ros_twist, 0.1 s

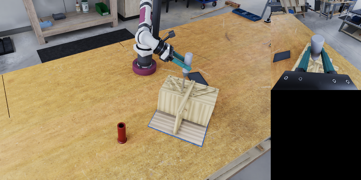R 458 -63 331, 57 66 -49, 76 -66 -1, 33. Camera 1007 -669 880, -64 38 -67, 50 86 1

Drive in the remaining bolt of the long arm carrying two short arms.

twist: {linear: {x: 0.002, y: -0.003, z: -0.008}, angular: {x: 0.00, y: 0.00, z: 0.00}}
gripper: {position: 0.000}
